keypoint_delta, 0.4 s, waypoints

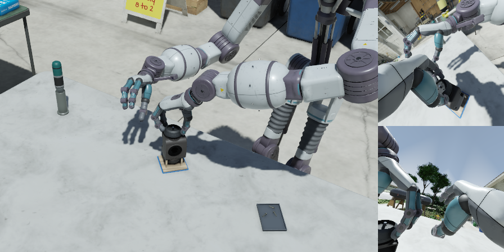R -138 901 1290, -9 54 -84, -37 -80 -48, 84, tips 21 6 153, 34 110 155, 9 110 154. L -6 953 1268, -1 100 3, 94 2 -34, 51, tips 22 -21 153, 34 -93 155, 8 -93 154. Base. Camera 1112, 3 60 80, 100 -5 0

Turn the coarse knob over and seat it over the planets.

R500499500t500500500i500500500m500501500 L500498498486500506516500497t500495500i500501500m499503499 B500500500
